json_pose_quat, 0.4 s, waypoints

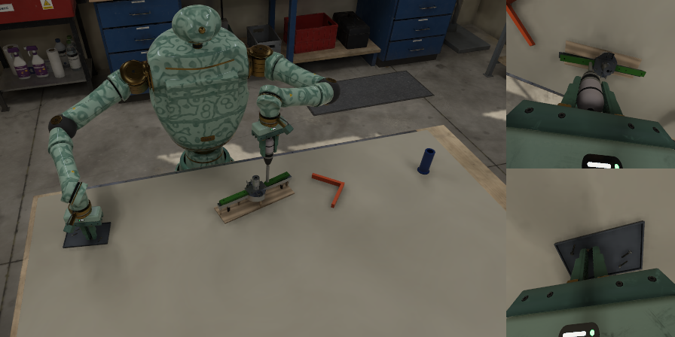R 504 -480 17, 0 -1 -100, -17 -98 1, 11. L 466 165 224, 2 -1 -100, 25 -97 1, 36. Base. Camera 1556 -194 1159, -72 20 -66, 27 96 0
{"right": {"position": [0.504, -0.480, 0.017], "rotation": [0.003, 0.996, -0.087, 0.001], "gripper": 0.011}, "left": {"position": [0.466, 0.165, 0.224], "rotation": [0.005, 0.992, 0.127, 0.011], "gripper": 0.036}, "base": [0.000, 0.000, 0.000]}

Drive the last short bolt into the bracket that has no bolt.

{"right": {"position": [0.504, -0.480, 0.019], "rotation": [0.003, 0.997, -0.078, 0.000], "gripper": 0.017}, "left": {"position": [0.466, 0.165, 0.225], "rotation": [0.005, 0.992, 0.127, 0.012], "gripper": 0.026}}
